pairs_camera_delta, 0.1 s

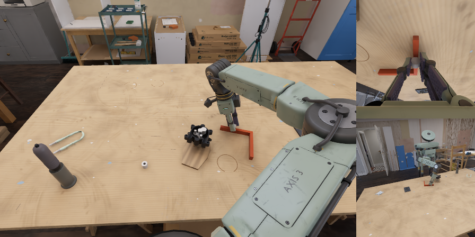R 225 27 722, 36 75 56, 28 -66 70, 19. Base. Camera 553, 0 -73 -68

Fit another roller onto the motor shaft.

position x=+3 y=-1 z=-2 rotation rx=+3.0 ry=-7.9 rz=+8.4 grip=-9 | base forward=+0 left=+0 turn_left=+0.0
